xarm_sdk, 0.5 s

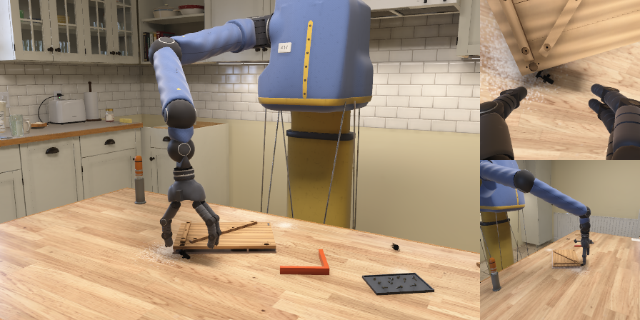R 905 32 62, 3 13 -99, -25 96 12, 117, tips 0 -73 177, 15 67 178, -15 67 178. Base. Camera 1829 785 523, -83 -53 -19, -54 84 0
arm.set_servo_cartesian([905.0, 31.9, 62.5, 173.0, 3.8, -166.1])
arm.set_gripper_position(652)
arm.move_thumb(0.0, -72.6, 177.1)
arm.move_index(15.2, 66.9, 178.5)
arm.move_middle(-15.2, 66.5, 178.3)
base.move(0.0, 0.0, 0.0)

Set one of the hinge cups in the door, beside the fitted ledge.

arm.set_servo_cartesian([907.7, 26.9, 38.9, 178.9, 0.6, -135.0])
arm.set_gripper_position(459)
arm.move_thumb(0.0, -57.3, 176.1)
arm.move_index(15.2, 45.9, 176.4)
arm.move_middle(-15.2, 44.4, 175.2)
